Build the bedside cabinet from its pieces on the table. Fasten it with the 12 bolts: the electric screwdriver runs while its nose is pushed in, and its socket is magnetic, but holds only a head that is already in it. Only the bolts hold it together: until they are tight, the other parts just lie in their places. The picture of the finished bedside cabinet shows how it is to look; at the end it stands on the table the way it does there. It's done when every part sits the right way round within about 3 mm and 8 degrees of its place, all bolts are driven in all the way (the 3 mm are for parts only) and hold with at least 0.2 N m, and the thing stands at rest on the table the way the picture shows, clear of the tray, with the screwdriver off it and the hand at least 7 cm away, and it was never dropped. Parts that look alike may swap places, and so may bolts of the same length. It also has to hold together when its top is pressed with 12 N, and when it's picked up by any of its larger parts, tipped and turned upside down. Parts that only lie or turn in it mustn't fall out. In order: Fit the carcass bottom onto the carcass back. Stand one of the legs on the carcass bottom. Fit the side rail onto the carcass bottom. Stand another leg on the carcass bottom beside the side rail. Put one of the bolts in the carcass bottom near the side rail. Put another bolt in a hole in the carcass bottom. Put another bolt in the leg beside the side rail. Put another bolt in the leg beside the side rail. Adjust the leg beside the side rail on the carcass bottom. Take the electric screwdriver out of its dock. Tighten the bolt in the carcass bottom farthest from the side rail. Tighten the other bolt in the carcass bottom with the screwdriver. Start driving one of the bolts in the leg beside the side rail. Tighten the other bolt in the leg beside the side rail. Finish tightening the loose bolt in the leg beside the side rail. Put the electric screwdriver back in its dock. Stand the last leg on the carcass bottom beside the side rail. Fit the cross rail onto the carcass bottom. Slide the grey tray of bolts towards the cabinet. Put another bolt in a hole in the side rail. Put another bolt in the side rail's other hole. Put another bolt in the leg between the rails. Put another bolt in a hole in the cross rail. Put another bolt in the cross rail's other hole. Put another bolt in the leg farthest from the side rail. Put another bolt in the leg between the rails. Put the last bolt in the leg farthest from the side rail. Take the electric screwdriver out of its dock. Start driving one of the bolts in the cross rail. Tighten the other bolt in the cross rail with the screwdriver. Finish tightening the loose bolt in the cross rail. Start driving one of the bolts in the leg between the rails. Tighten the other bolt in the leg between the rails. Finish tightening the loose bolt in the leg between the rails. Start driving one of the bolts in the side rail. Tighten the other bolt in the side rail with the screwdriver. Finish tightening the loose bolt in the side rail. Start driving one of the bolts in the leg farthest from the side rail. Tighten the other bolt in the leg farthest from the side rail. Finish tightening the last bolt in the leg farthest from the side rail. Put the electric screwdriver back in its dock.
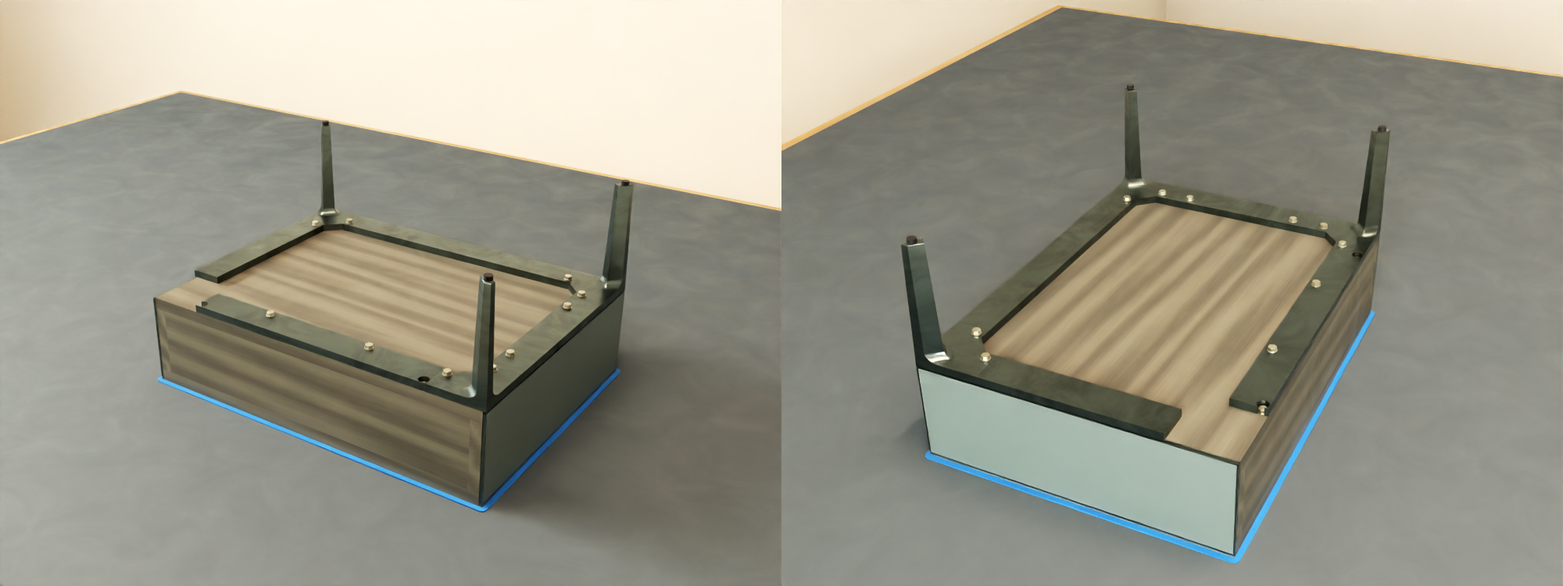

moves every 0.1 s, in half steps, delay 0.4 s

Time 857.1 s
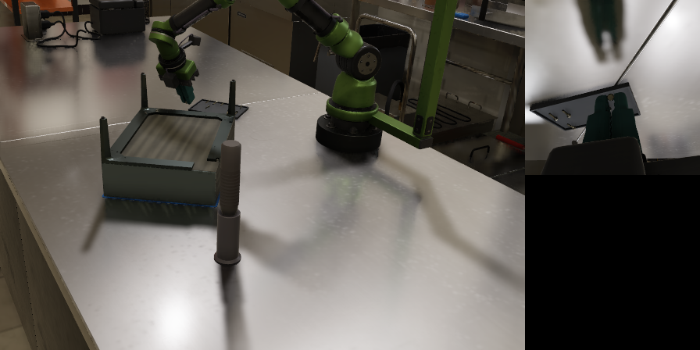C526 R458640639521589541411501545006e508550592

R487474441469496515500
R487474439469494515500
R490474438469494515500
R494474436469494515500
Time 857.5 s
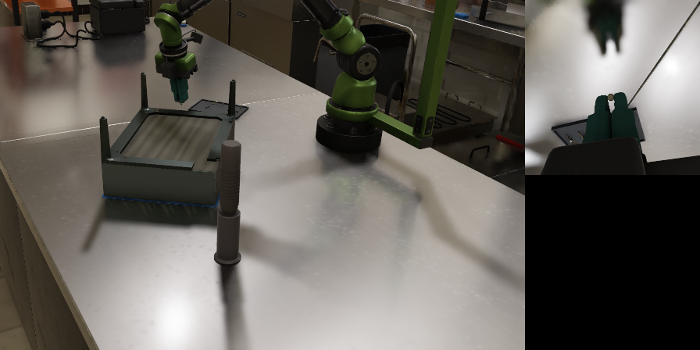C526 R455636627509598519409500542006e514542597

R496474437469494515500
R498482435469494513500
R501488433470496509500
R500492439472496508500
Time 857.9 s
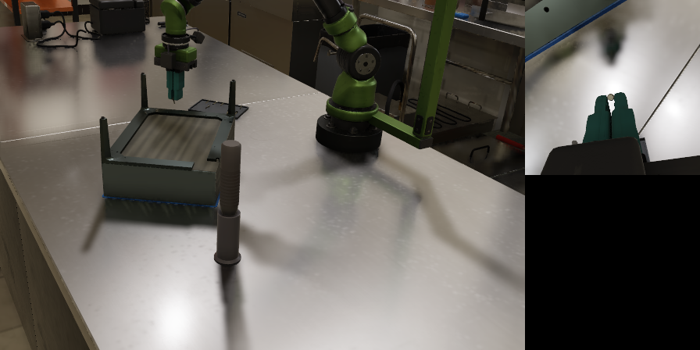C526 R452631613497600497408498538006e520536601

R500496449477496506500
R499500465483498503500
R502502478489500502500
R502502488
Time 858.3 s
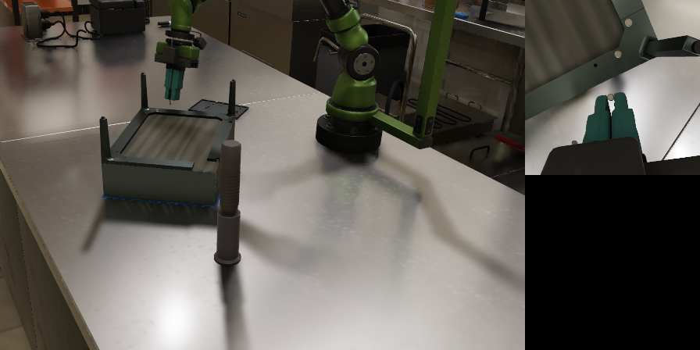C526 R452627599489596475406498535006e525532605

hold
hold
hold
hold
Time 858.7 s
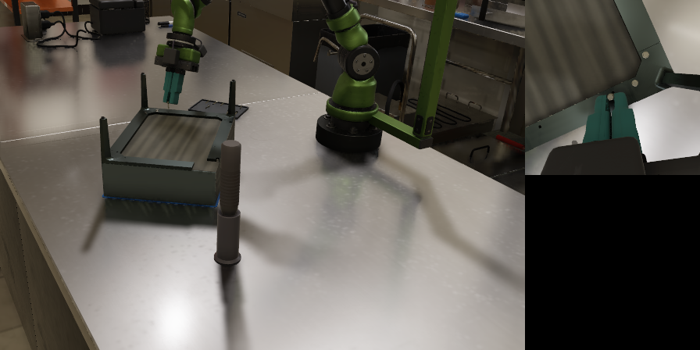C526 R453627593487592464406500534006e525532607

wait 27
R500502500
R498504500
R498506500
R498506500
R500506500e495504493
R500506500
R500506500
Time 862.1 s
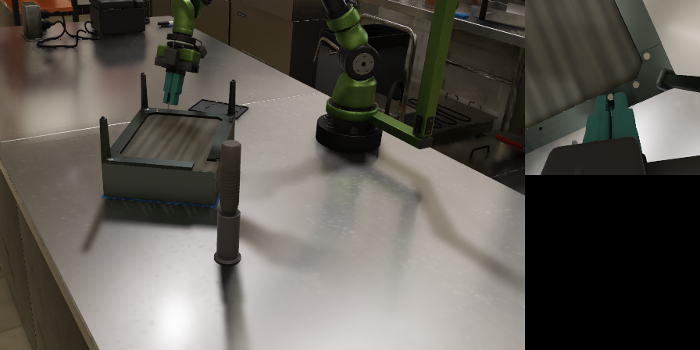C526 R452627592487592464406500534006e525532607

R500504502
R500504502
hold
R500502500
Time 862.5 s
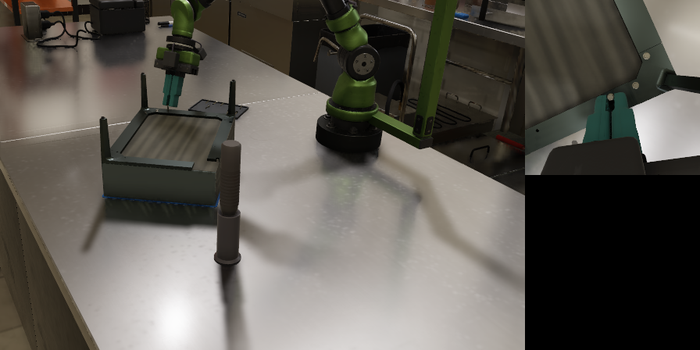C526 R452629592487592464406500534006e524533606

hold
hold
hold
hold
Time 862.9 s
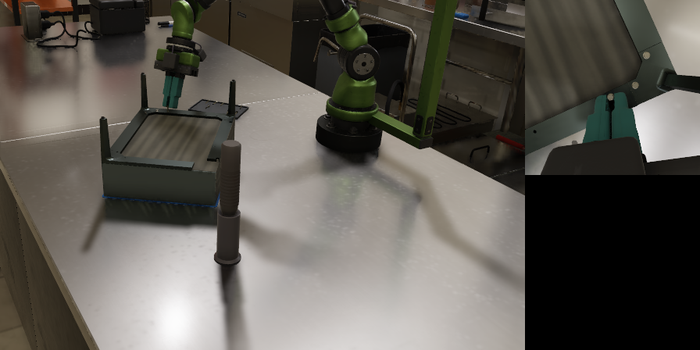C526 R452629593487592464406500534006e524533606

hold
R500500500500500500514
R500500500500500500506
hold
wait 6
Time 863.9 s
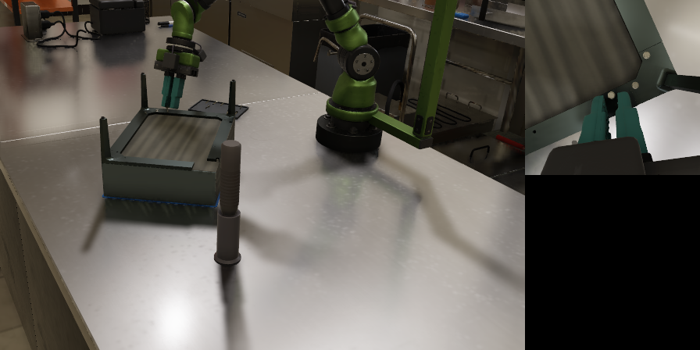C526 R452630593487592464406500534012e524533606

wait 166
R500496500
R500488500
R501480504498502500500
R501478508498508498500
R502482514497514495500
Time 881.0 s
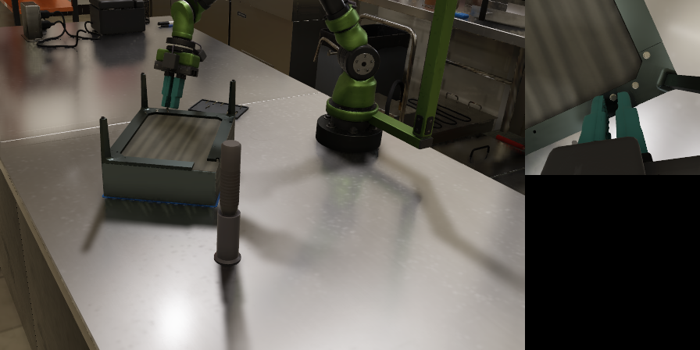C526 R452629593487592464406500534012e524533606

R503488519495520493500
R504496527493526491500
R503504529491530491500
R505510529490534488500
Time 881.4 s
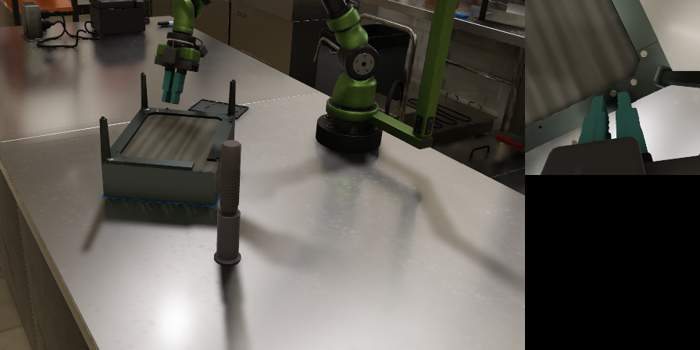C526 R452626593486592464407500536012e526532606

R507510530490534488500
R506508527490532488500
R506508527490532488500
R506508523490532486500
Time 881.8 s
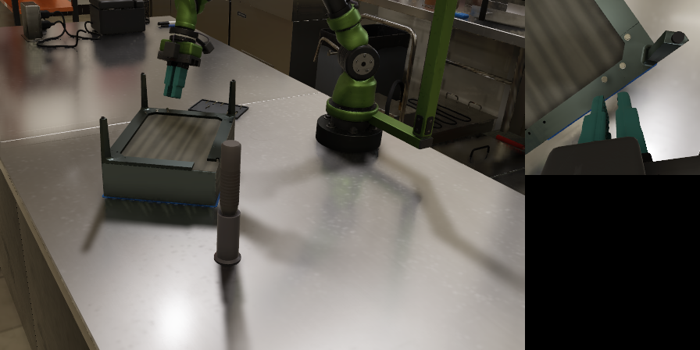C526 R453625598485591462415508552012e526531608

R507508521490532486500
R505508521488532486500
R507506521488532486500
R507504519488532488500
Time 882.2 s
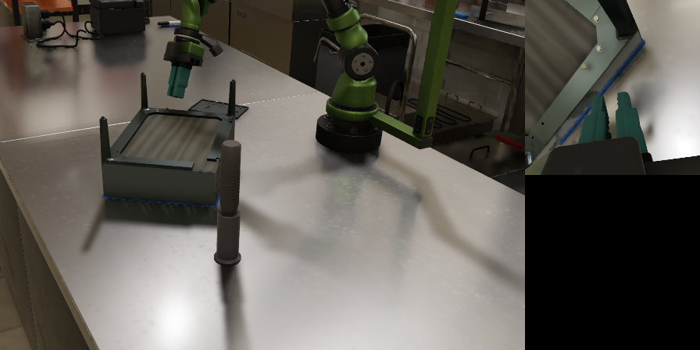C526 R454627605483590459432520570012e525532610

R507504517488530488503
R507504517486530486500
R505504517486530484500
R506504515486530486500
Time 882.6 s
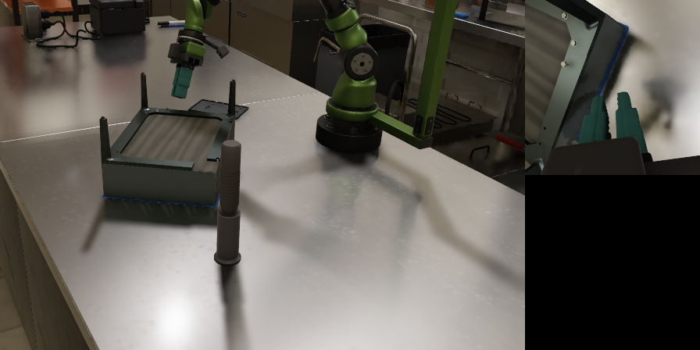C526 R455628609483588455453532582012e524532611

R504502513486530486496
R506500513486528484500
R504500515486528484500
R504502515484528485500
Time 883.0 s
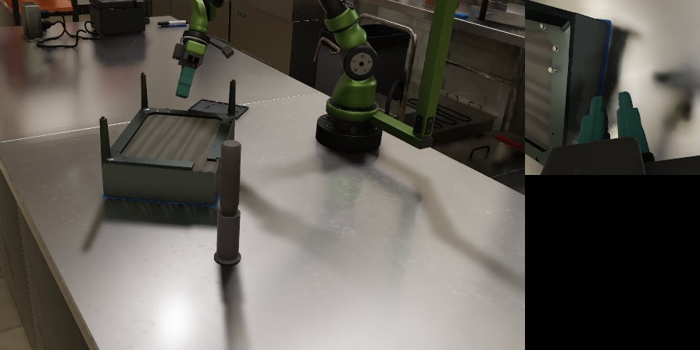C526 R457629613481585451477544587015e523533613

R504502513484528483500
R504500513484528483500
R504500515484528483500e490508500
R504502515485528481500
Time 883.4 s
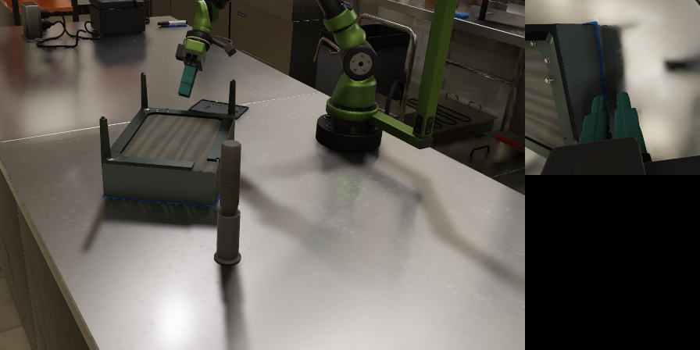C526 R458629616480582447502555584011e522534614

R504502513485528481500
R504500515485528481500
R505502517485526481500
R505504519485526481500
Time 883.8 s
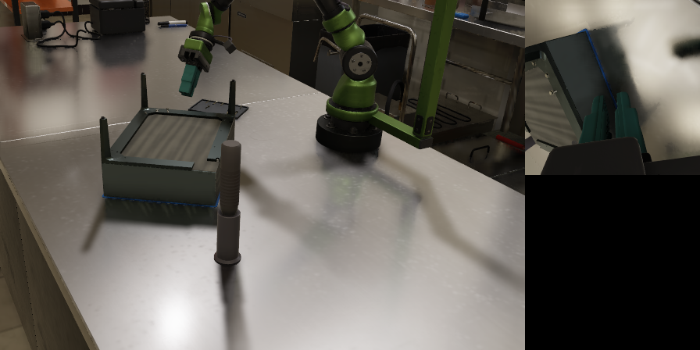C526 R459630619478578442526562574011e520536616

R507504519485526481500
R509504522485526479500
R511506522487526478500
R511506522487526478500
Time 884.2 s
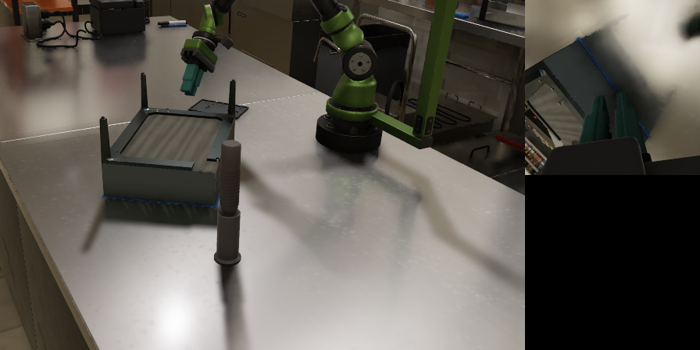C526 R460630622476575438549564559011e517537617

R512508524485526477500
R516510529487524478500
R518512529488524476500
R522514530488524476500
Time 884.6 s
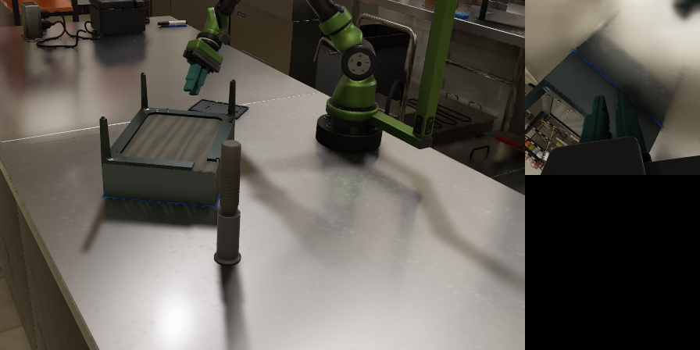C526 R461631627475572435568561541011e515540620

R525514532488524476500
R529516533490522474500
R531518533490522472500
R537522534490522472500
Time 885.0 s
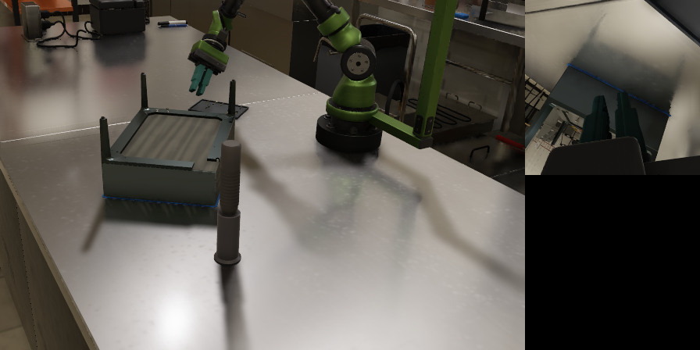C526 R464633633475570433584550521011e513542623

R541524535490522472500
R543524535490520472500
R543524533490518472500
R542524531492516476500
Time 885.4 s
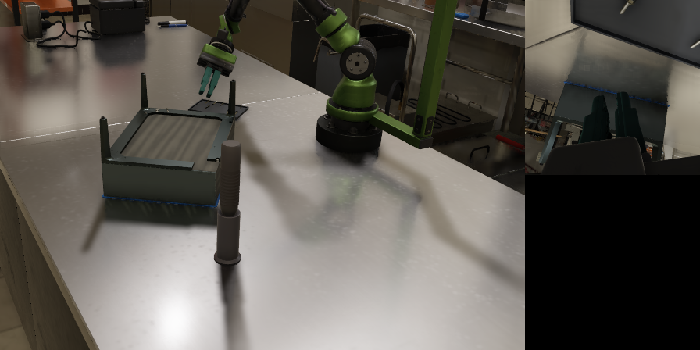C526 R470636640477569431594533502011e510546627

R536520526495514481500
R527514519496510485500
R518508513498506489500
R509504506
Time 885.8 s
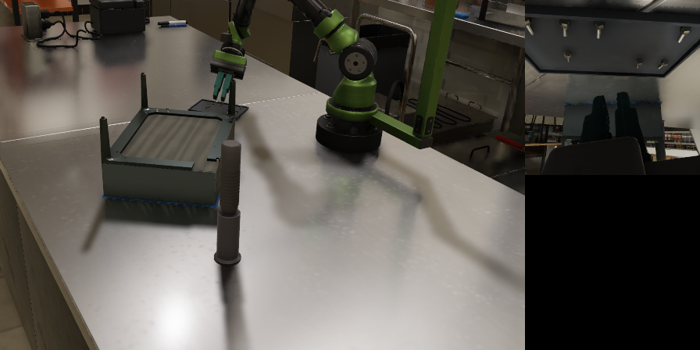C526 R479642647481568430598513485011e508550633

hold
hold
hold
hold
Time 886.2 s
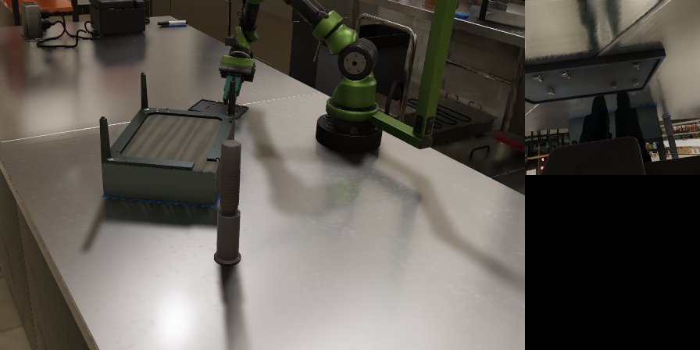C526 R486645652483568429597501477011e507553637

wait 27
R498502498
R499506496500502500500
R498510489
R498516486e487510490
R496516485
R496512487
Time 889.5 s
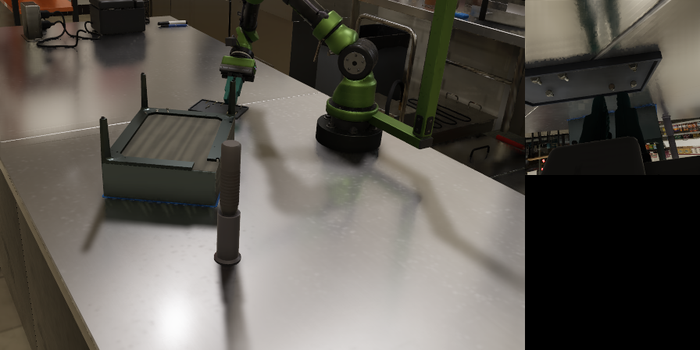C526 R486645652483568429597501477011e507553637

R498508489
R499506492
hold
hold
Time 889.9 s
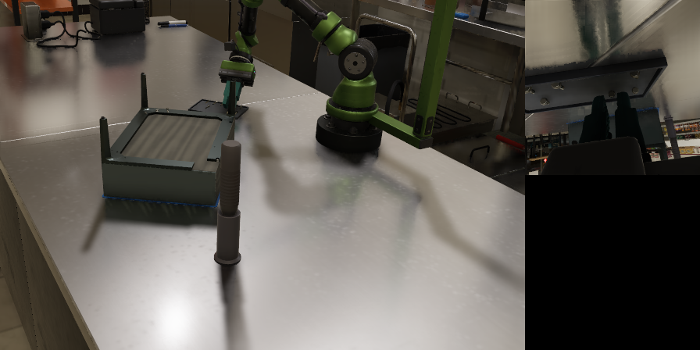C526 R485648649482568429597500476011e505555635

R500502500500500500489
hold
hold
R500502500
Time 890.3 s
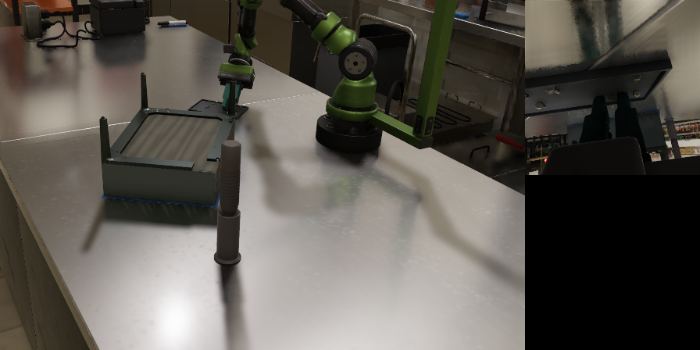C526 R485649647482568429597500476011e505555634

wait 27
R500498500
R500492500
R502478502502498500500
R508464503506498501500
R516448501512496504500
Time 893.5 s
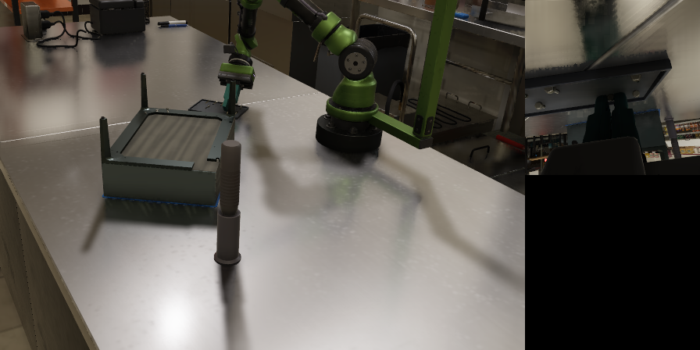C526 R485649647482568429597500476006e505555634

R522434500515494506500
R530422501521490509500
R535416499525488510500
R533414493529486511500
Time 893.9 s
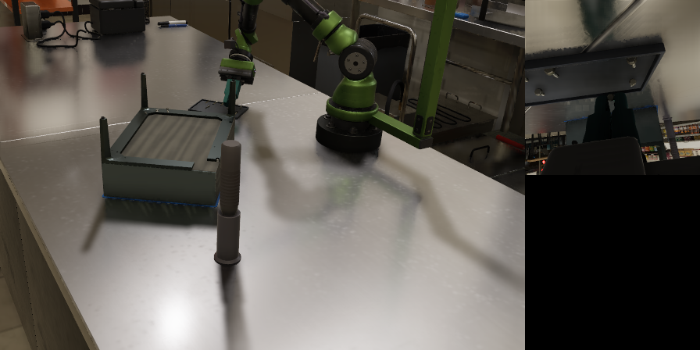C526 R486645648482570430597501477006e507551632

R529416486529486511500
R520418477529486509500
R511422467529486507500
R503432458530486505500
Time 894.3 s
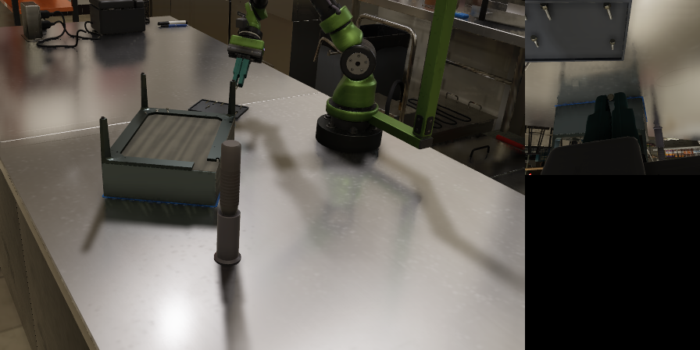C526 R492628648481578441598511484006e520536623

R492440450530488505500
R483450443532490503500
R476460435532492503500
R471474428532492501500
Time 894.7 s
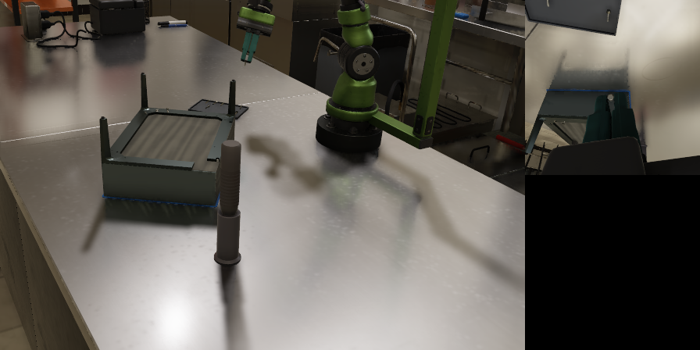C526 R496611643481588457598520498006e550522614

R466488424533494497500
R462506421533496495500
R462522421533498495500
R464534423533500495500
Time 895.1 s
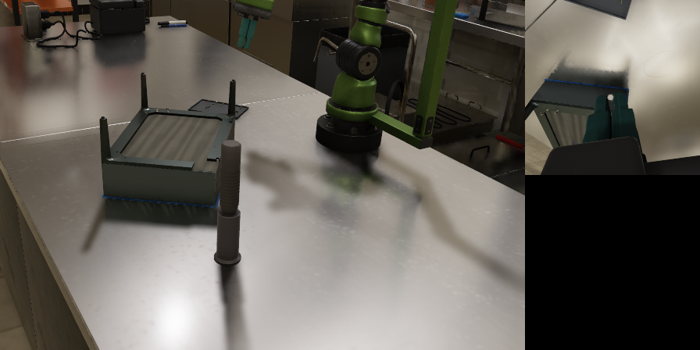C526 R493600631481596478597522511006e575522621

R467540428531500497500
R470548432531502497500
R472556437531504495500
R475564439531504495500
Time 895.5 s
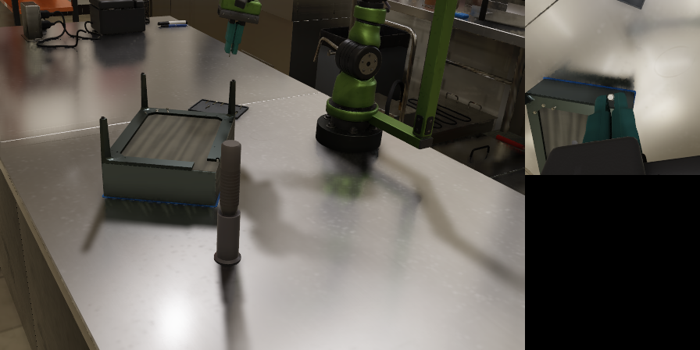C526 R486601614484599502597516520006e569521617

R481568442531504497500
R485560453527504498500
R487550466520504499500
R492536476514502500500
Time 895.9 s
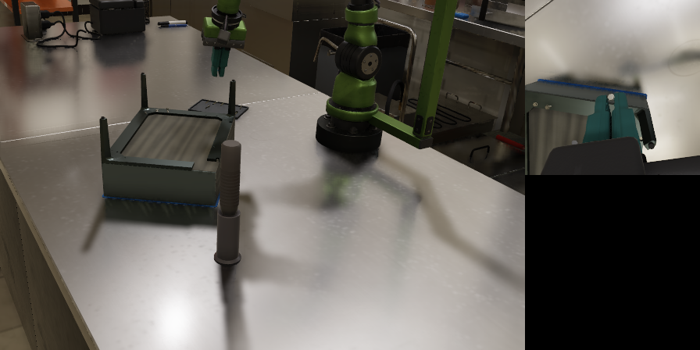C526 R479611599487596526597507521006e553522605

R496522485510502500500
R497510493
hold
hold
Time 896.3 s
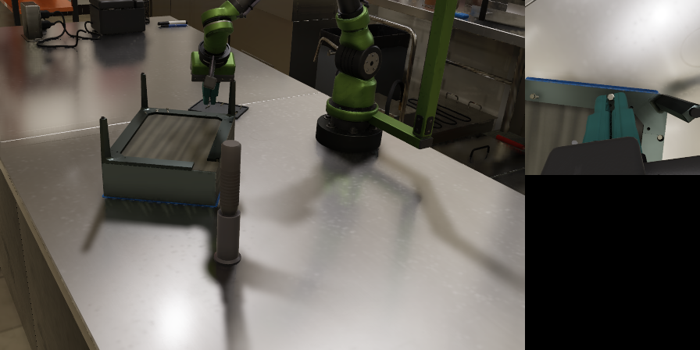C526 R476624589490589545598501519006e539528591

hold
hold
hold
hold
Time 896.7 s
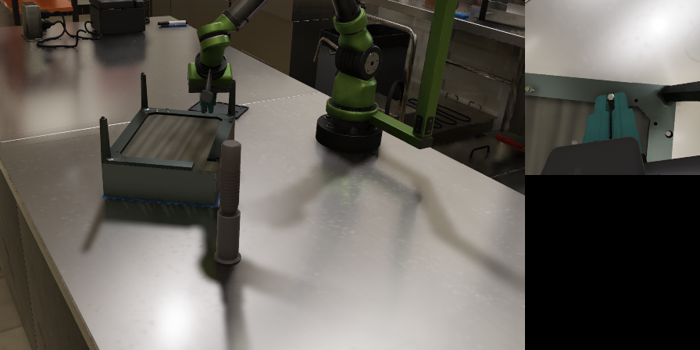C526 R475627587491587549598500518006e536531587

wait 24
R500502500
R500504500
R500506500
R498508500
R498508500
R500506500
R500506500
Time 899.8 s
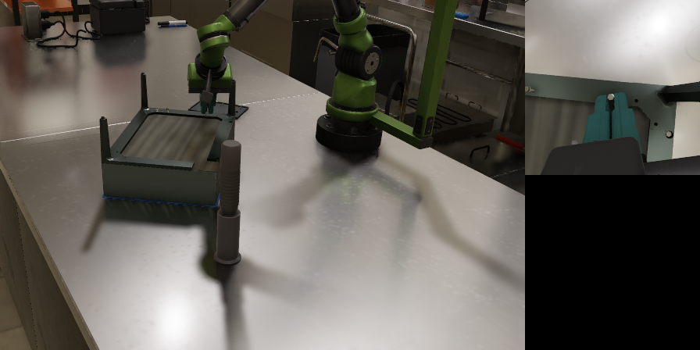C526 R475627587491587549598500518006e536531587

R500506500
R500504500
R500504500
hold
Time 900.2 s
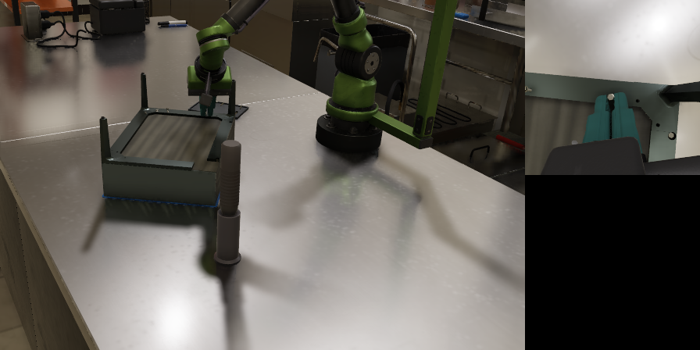C526 R475629587491587549598500518006e535531586

hold
hold
hold
hold
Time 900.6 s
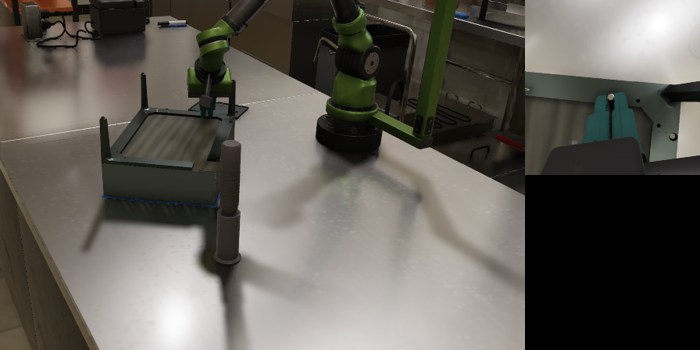C526 R475630587491587549598500518006e535532586

R500500500500500500515
R500500500500500500506
hold
hold
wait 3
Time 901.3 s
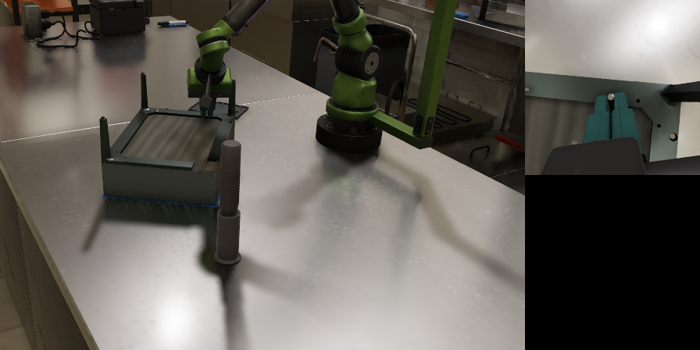C526 R475630587491587549598500518006e535532586

hold
hold
hold
hold
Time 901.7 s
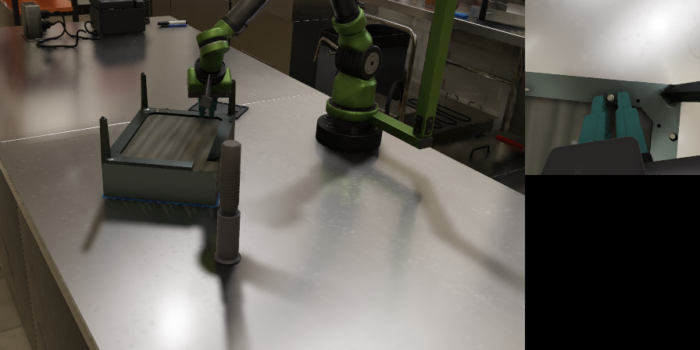C526 R475630587491587549598500518012e535532586

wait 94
R500496500
R500490500
R499478504498502502500
R499466508495502503500
R497458516491504507500
R498452526485508508500
R500450536480512509500
R503452543474514510503
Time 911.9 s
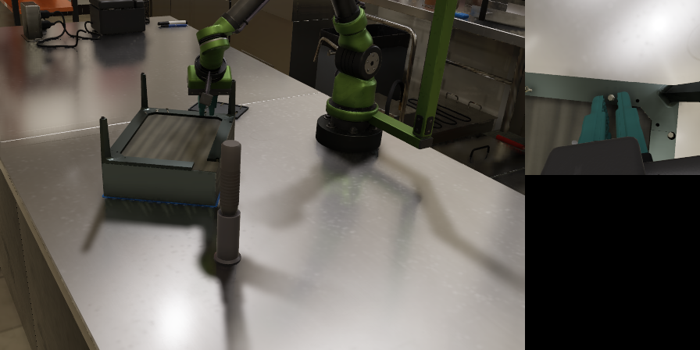C526 R475628587491587549598501518012e536531587

R507460548470516507500
R508470548471516505500
R510480548471516501500
R508488550470518499496
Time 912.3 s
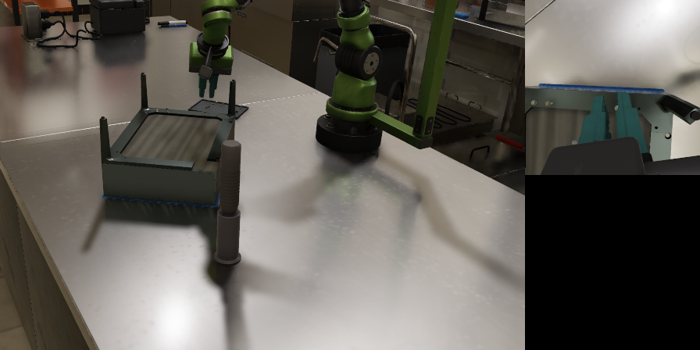C526 R474618592488591540599508512012e543526595

R506494550468518497500
R506502550468516497500
R506510550468516499506
R504514549468514499500
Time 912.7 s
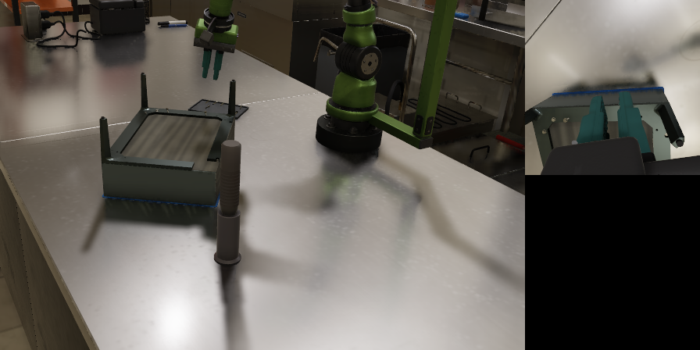C526 R476611603488597520599513498015e552522606

R504520551470514499500
R502524551470514499500
R502530553467514501500
R499538557467512503500
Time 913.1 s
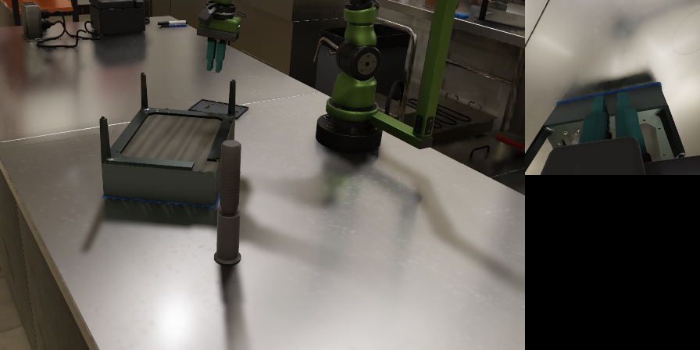C526 R477611613491600498598509483011e553521610

R498544561467512505500
R494546564468512507500
R489550567470510509500
R489554567470510509500
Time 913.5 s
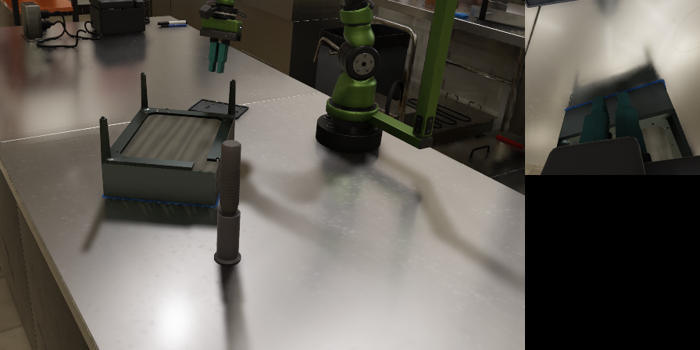C526 R478616625490596475596502471011e546523612

R489558569472510512500
R489562569473510514500e435568577
R488558563477510515500e437574563
R487552553482508513500e446572548
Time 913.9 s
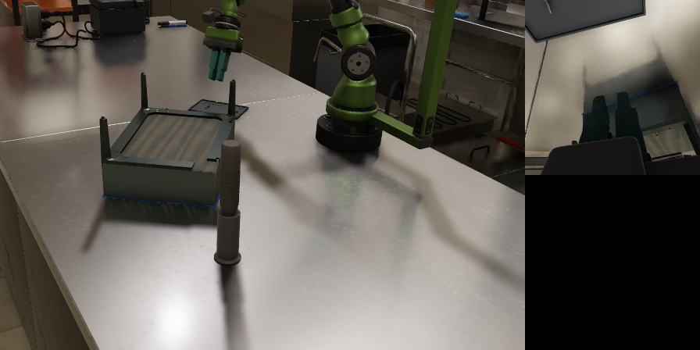C526 R476626638483587454593498463011e530530621

R490538539488506510500e462558534
R494526525493504507500
R496512512
R497504504
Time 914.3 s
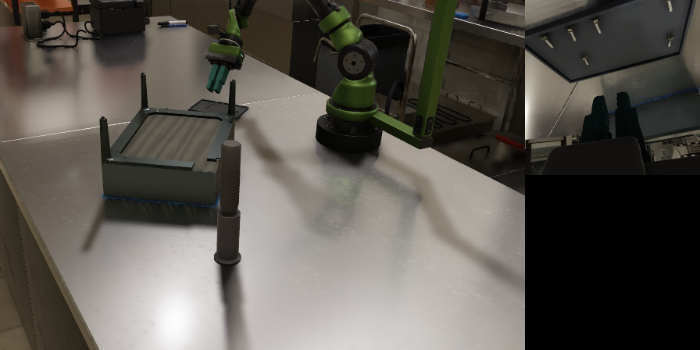C526 R474639653472574439590498456011e516544636

R500502500500500500500
hold
hold
hold
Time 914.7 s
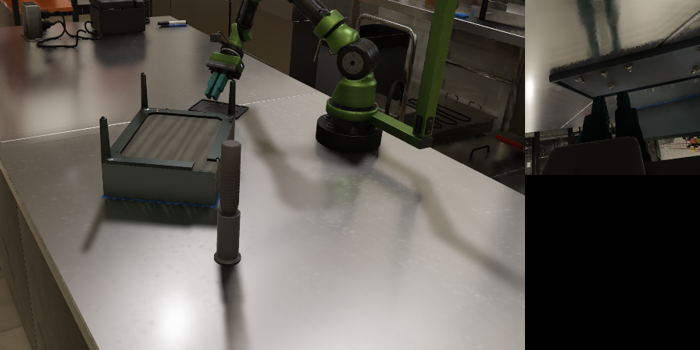C526 R472645659466568435589500454011e510553642

hold
hold
hold
hold
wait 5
